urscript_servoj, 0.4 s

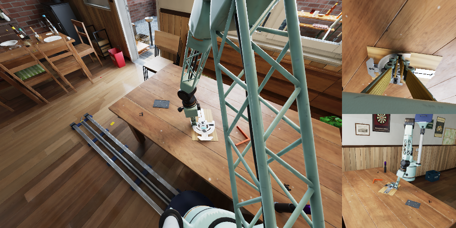R joints -44 48 121 -48 21 -33, 548 374 811, 15 -23 -96, 84 55 0, 6. Torso joints 155. Base. Head 34 53. Camera 41 252 1576, 50 34 -80, 56 -83 0
servoj([-0.7709, 0.8318, 2.1081, -0.8393, 0.3730, -0.5677])
rq_move(246)
set_torso([0.155])
set_base([0.000, 0.000, 0.0000])
set_head([0.5991, 0.9280])

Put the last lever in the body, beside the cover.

servoj([-0.7711, 0.8343, 2.1083, -0.8442, 0.3713, -0.5627])
rq_move(224)
set_base([0.000, 0.000, 0.0002])
